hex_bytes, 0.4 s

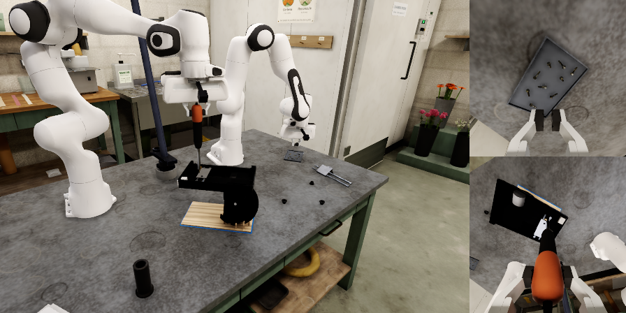R -116 231 865, 0 100 -1, -95 0 -32, 34. L 359 573 1481, -9 99 -7, -96 -11 -26, 10. Camera 649, 1 41 91, 100 -2 0

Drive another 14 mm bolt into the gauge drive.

80786289C80A7EA7A8FFF6AB6D08B590A7A475BE09
